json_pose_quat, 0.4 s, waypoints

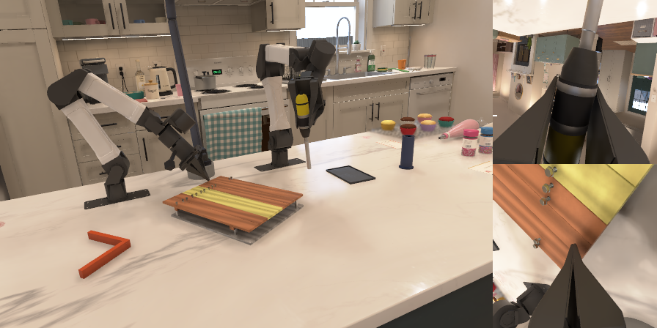R 184 -34 53, 28 59 -76, -32 -69 -65, 0. L 398 190 225, 57 -66 -49, 77 64 4, 32. Camera 1169 -317 412, -88 38 -30, 41 91 -7
{"right": {"position": [0.184, -0.034, 0.053], "rotation": [0.340, -0.915, 0.204, -0.079], "gripper": 0.000}, "left": {"position": [0.398, 0.190, 0.225], "rotation": [0.464, 0.375, 0.778, -0.199], "gripper": 0.032}}

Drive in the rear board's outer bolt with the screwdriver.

{"left": {"position": [0.329, 0.107, 0.220], "rotation": [0.419, 0.515, 0.684, -0.301], "gripper": 0.022}}
